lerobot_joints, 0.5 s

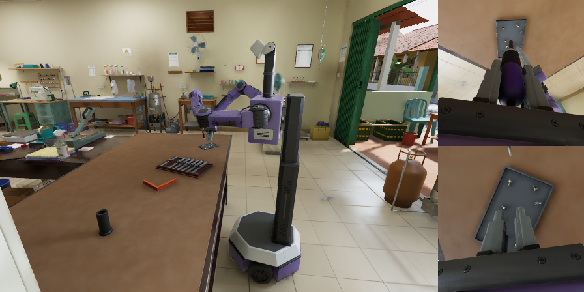R joints 122 37 15 89 10 -51 86, 524 -257 57, 0 53 -85, 100 0 -1, 17. L joints 84 4 110 70 -61 -102 -37, 536 -119 239, 1 -40 -92, 73 -62 28, 30. Torso joints 709. Base. Camera -65 1325 581, 29 -90 -33, -95 -30 0
{"right_j1.pos": 122.0, "right_j2.pos": 36.8, "right_j3.pos": 14.9, "right_j4.pos": 89.0, "right_j5.pos": 10.2, "right_j6.pos": -51.0, "right_j7.pos": 85.6, "right_grip.pos": 18, "left_j1.pos": 84.2, "left_j2.pos": 4.0, "left_j3.pos": 109.9, "left_j4.pos": 69.7, "left_j5.pos": -60.9, "left_j6.pos": -102.3, "left_j7.pos": -37.4, "left_grip.pos": 32, "t1.pos": 708.8, "forward.pos": 0.0, "left.pos": 0.0, "turn_left.pos": 0.0}

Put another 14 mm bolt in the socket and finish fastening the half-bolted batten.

{"right_j1.pos": 127.1, "right_j2.pos": 26.5, "right_j3.pos": 9.0, "right_j4.pos": 93.0, "right_j5.pos": 5.8, "right_j6.pos": -44.9, "right_j7.pos": 92.0, "right_grip.pos": 15, "left_j1.pos": 86.7, "left_j2.pos": 18.5, "left_j3.pos": 107.3, "left_j4.pos": 74.9, "left_j5.pos": -55.5, "left_j6.pos": -110.5, "left_j7.pos": -31.8, "left_grip.pos": 0, "t1.pos": 708.6, "forward.pos": 0.0, "left.pos": 0.0, "turn_left.pos": 0.0}
